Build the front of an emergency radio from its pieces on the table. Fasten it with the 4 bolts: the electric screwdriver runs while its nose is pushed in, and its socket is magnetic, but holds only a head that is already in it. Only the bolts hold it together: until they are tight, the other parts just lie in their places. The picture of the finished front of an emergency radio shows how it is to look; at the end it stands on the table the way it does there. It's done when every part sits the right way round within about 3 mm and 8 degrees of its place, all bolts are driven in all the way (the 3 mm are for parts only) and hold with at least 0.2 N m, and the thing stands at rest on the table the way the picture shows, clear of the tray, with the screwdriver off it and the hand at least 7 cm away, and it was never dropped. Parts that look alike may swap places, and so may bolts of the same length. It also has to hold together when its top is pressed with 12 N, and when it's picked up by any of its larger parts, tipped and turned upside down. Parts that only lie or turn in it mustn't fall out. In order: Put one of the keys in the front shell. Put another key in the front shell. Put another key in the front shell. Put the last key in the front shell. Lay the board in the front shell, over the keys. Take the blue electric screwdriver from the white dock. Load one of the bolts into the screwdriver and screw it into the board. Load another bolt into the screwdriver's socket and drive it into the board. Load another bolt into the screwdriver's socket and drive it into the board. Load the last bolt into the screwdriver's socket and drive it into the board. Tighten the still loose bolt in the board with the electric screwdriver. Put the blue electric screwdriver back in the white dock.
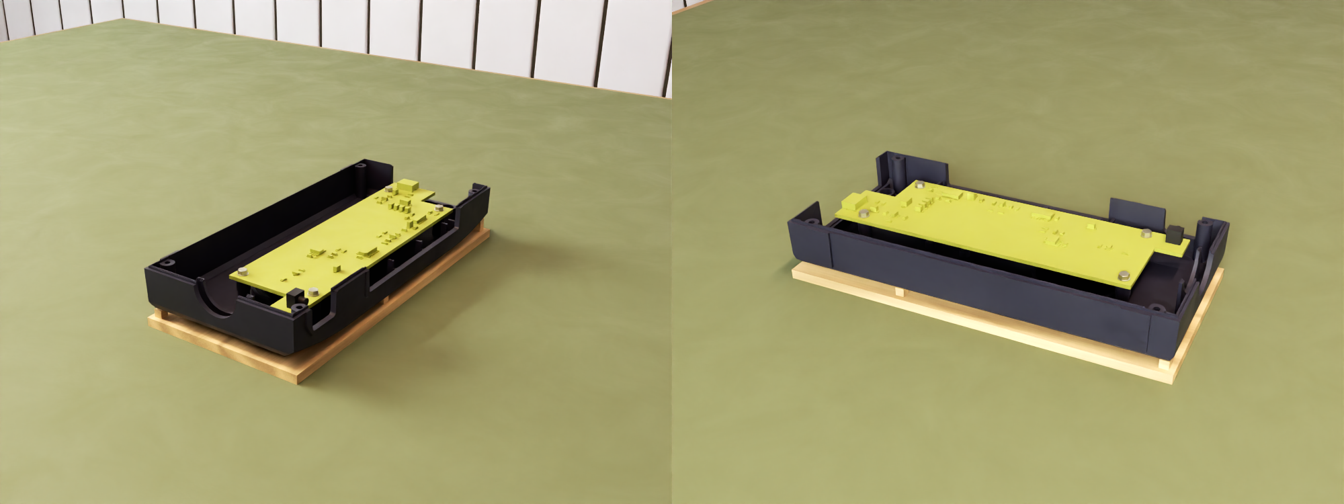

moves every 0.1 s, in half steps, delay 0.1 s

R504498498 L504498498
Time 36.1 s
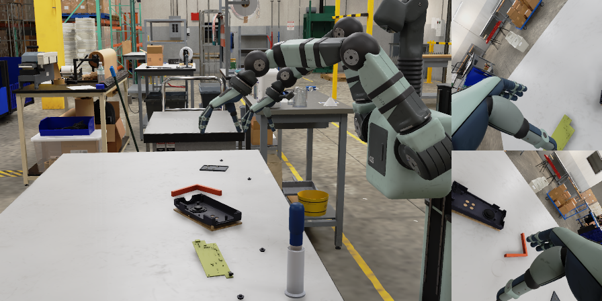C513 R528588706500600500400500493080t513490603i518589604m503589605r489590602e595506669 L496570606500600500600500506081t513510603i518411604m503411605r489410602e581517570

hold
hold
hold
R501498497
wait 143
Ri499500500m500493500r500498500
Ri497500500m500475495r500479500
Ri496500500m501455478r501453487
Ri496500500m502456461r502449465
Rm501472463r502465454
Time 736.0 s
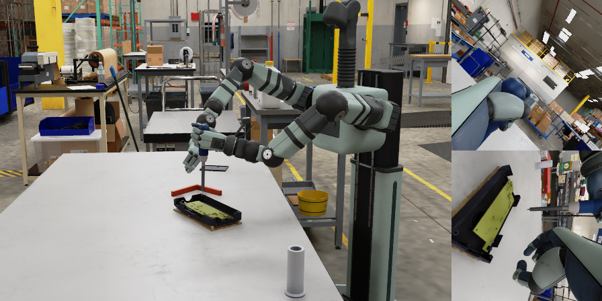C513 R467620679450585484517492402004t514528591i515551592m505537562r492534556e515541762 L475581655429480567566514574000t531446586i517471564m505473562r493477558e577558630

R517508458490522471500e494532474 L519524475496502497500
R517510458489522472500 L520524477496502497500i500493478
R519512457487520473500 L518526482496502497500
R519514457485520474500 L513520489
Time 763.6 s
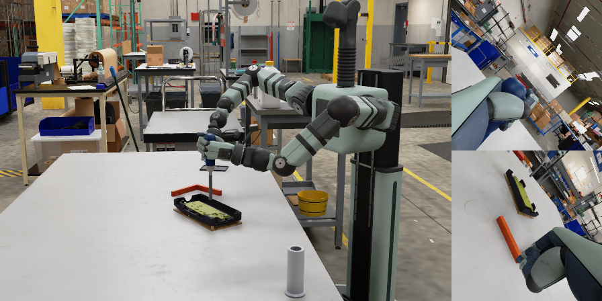C513 R485632753496599487468486406000t517537568i514540605m505537562r492534556e532553831 L479582641429475566567504574000t530446586i516471564m505473562r493476558e583560625

R512506583505498497500e528446502 L502490517488500499500i501493478r499486486
R511502581506500499500e513404471 L503488514491500500500
R512504588506502499500e507418465 L503492510493500499500
R509506596506500499500e507446472 L503492510493500499500
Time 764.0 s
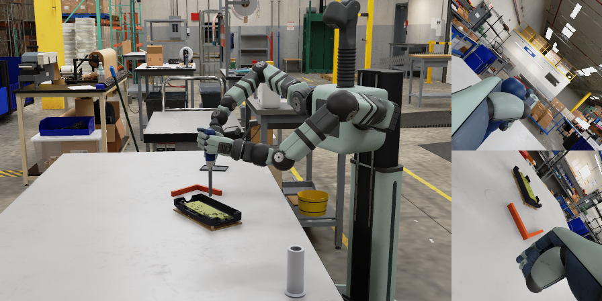C513 R486634772497599490469490406000t517537568i514540605m505537562r492534556e539545834 L479580645429481568567510573000t530446586i516471564m505473562r493476558e583557626

R506510604506500499500e499466476 L503492510494500501500
R508514603505500497500e489480478 L503492510496500500500
R509518600505500497500e481492478 L501494506496500500500
R508520598506500499500e476504483
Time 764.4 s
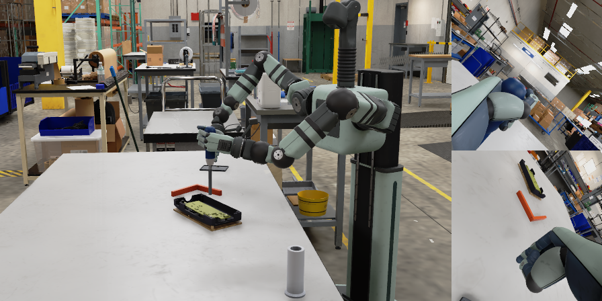C513 R488636793498600494468494405000t517537568i514540605m505537562r492534556e540536828 L479579647429483568567513573000t530446586i516471564m505473562r493476558e583555626

R508518594506500499500e477514489
R508516585505500497500e479522497
R509514569504500498500e483524502
R509510547
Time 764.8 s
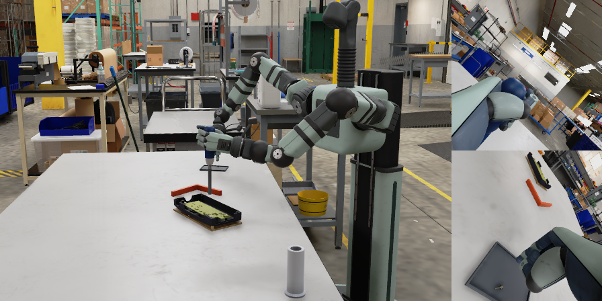C513 R489640814500600499469499405000t517537568i514540605m505537562r492534556e536539826 L479579647429484569567514573000t530446586i516471564m505473562r493476558e583555627

R508504525502500499500
R504500509
hold
R502498499
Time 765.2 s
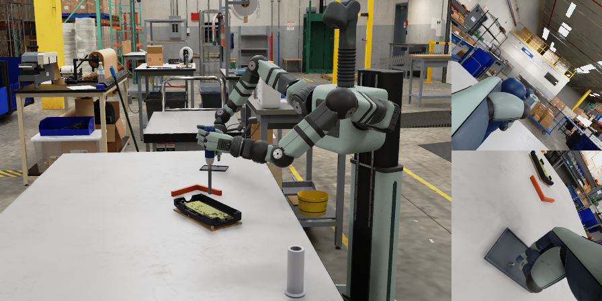C513 R490642821500600500469500405000t517537568i514540605m505537562r492534556e535541827 L479579647429484569567514573000t530446586i516471564m505473562r493476558e583555627

hold
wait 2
R502500499
R503504501
R503508501
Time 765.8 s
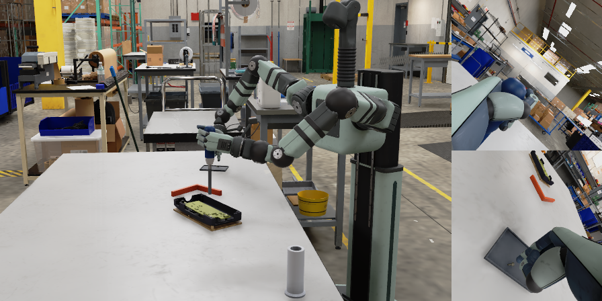C513 R490642821500600500469500405000t517537568i514540605m505537562r492534556e535541827 L479579647429484569567514573000t530446586i516471564m505473562r493476558e583555627

R503512501
R503514501 Li502493478
R503514501
R502510499
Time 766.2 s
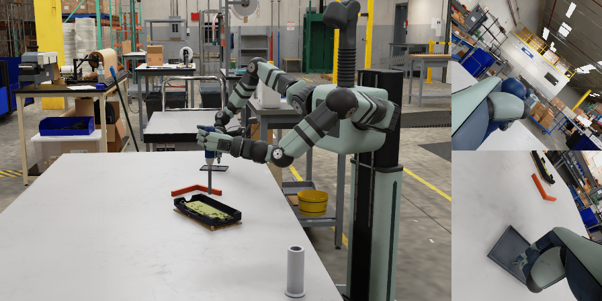C513 R490645821501600500469500405000t517537568i514540605m505537562r492534556e534543828 L479579647429484569567514573000t530446586i516471564m505473562r493476558e583555627

R504506498 Li501493478
R504502500
hold
hold
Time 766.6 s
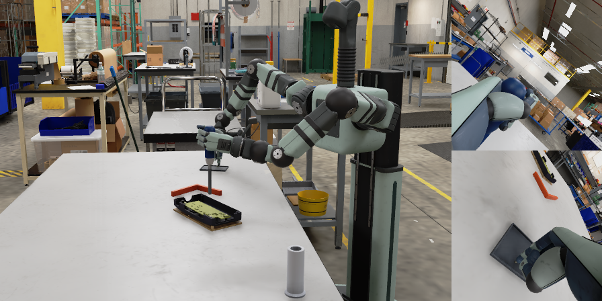C513 R490647821500600500469500405000t517537568i514540605m505537562r492534556e534545828 L479579647429484569567514573000t530446586i517471564m505473562r493476558e583555627

Lr498486487
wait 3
R502500499
hold
R504500498
R504500498
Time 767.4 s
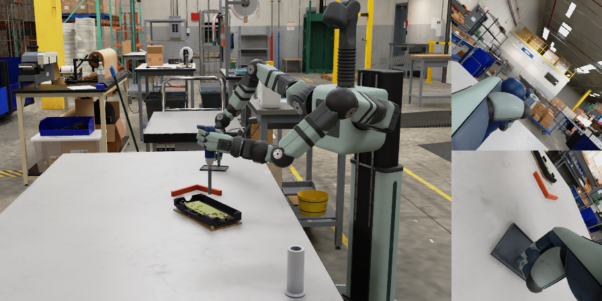C513 R490647821500600500469500405000t517537568i514540605m505537562r492534556e534545828 L479579647429484569567514573000t530446586i517471564m505473562r492476558e583555627

R502500499
R502500499 Lr499486486
R502500499
R502500499
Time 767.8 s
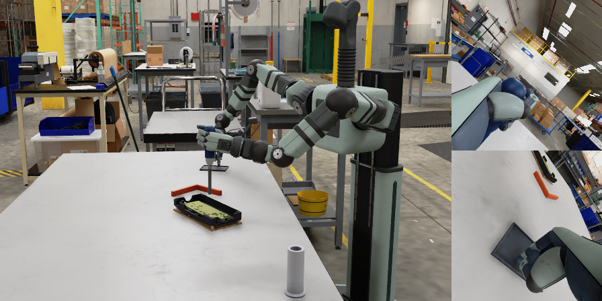C513 R490647821501600500469500405000t517537568i514540605m505537562r492534556e533545828 L479579647429484569567514573000t530446586i517471564m505473562r493476558e583555627

R503500501
R503502501
R502498499
hold
hold
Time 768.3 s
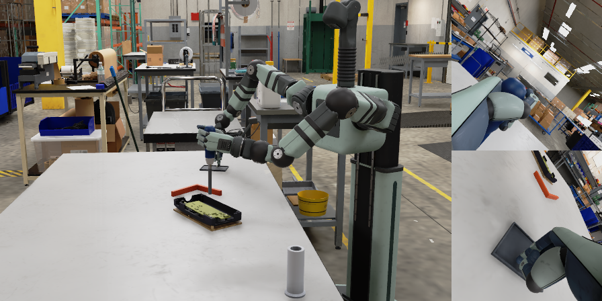C513 R490648821500600500469500405000t517537568i514540605m505537562r492534556e533546829 L479579647429484569567514573000t530446586i517471564m505473562r493476558e583555627

hold
hold
Li500493478
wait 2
R503498501 Li501493478
Lt497491494
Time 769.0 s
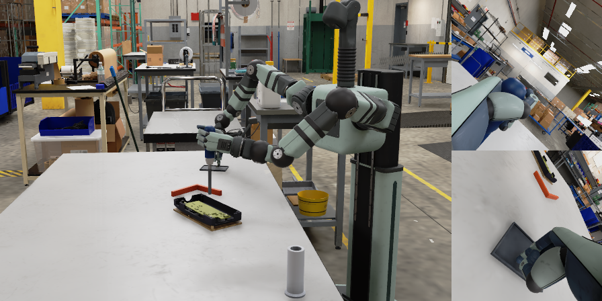C513 R490648821500600500469500405000t517537568i514540605m505537562r492534556e533546829 L479579647429484569567514573000t530446586i516471564m505473562r493476558e583555627

hold
R502496499
hold
R499496498
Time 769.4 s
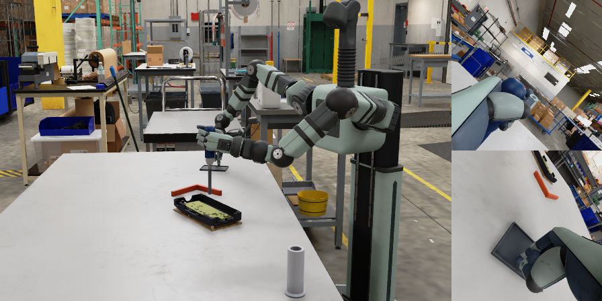C513 R490647821500600500469500405000t517537568i514540605m505537562r492534556e533546829 L479579647429484569567514573000t530445586i516471564m505473562r493476558e583555627

R496498495
R496498495
R496498495
R496498493
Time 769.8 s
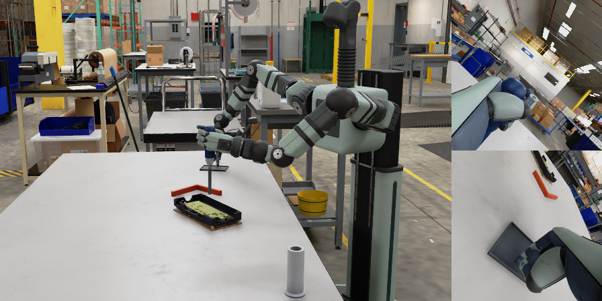C513 R489647820501600500469500405000t517537568i514540605m505537562r492534556e533546828 L479579647429484569567514573000t530445586i516471564m505473562r493476558e583555627

R496498493
R496498493
R496496491
R496492491
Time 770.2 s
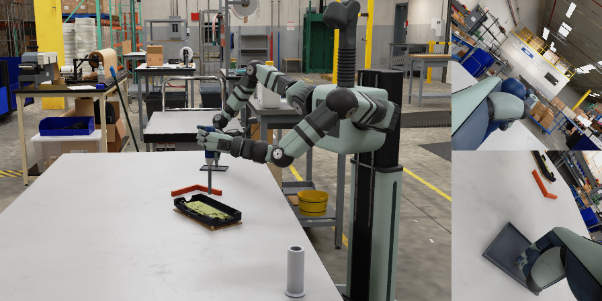C513 R487647819501600500469500405000t517537568i514540605m505537562r492534556e533546828 L479579647429484569567514573000t530445586i516471564m505473562r493476558e583555627

R496488493
R500478496
R504470498 Lt498491494
R504470500
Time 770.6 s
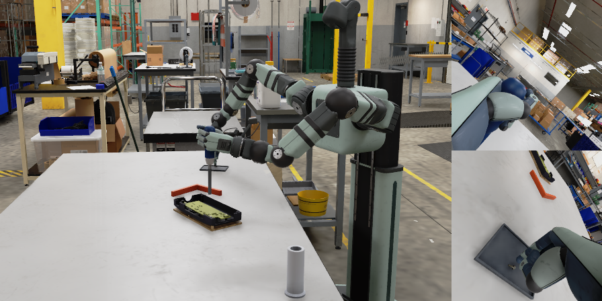C513 R486645818501600500469500405000t517537568i514540605m505537562r492534556e532544827 L479579647429484569567514573000t530445586i516471564m505473562r493476558e583555627

R502476499
hold
R502494499
hold
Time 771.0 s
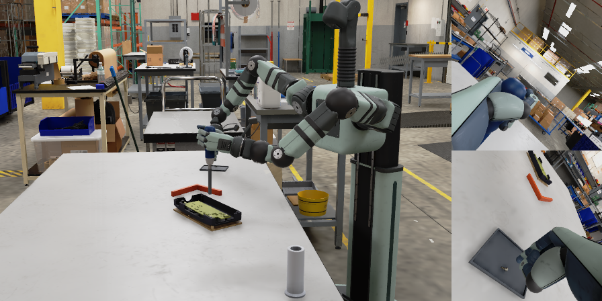C513 R486641818500600500469500405000t517537568i514540605m505537562r492534556e534541826 L479579647429484569567514573000t530445586i516471564m505473562r493476558e583555627

hold
Li502493478
hold
hold
hold
Li501493478
hold
hold
hold
Lr498486487
hold
hold
hold
hold
Lt498491494
hold
hold
hold
hold
hold
hold
Lr499486486
hold
hold
Li500493478m500490484
hold
hold
Li501493478
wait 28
Li502493478
hold
hold
Li501493478m501490484
hold
hold
hold
hold
hold
hold
hold
Lm500490484
Lr498486487
hold
hold
hold
hold
hold
hold
hold
hold
Li500493478
hold
hold
Lr499486486
Lt497491495i501493478
hold
hold
hold
hold
hold
